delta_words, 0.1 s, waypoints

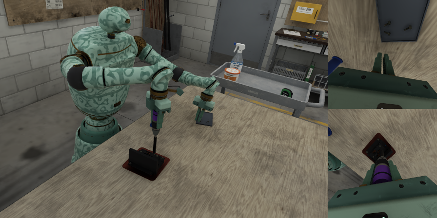R 17 548 827, 0 100 0, 52 0 -86, 35. L 257 734 1176, -21 96 -18, 86 9 -50, 7. Base. Camera 784, 4 50 86, 100 -9 0

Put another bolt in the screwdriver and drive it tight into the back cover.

R down 9 near 8 tipaway 0 close 10 L right 36 down 5 away 25 tipaway 3 cw 25 tipright 11 open 2 B500501500
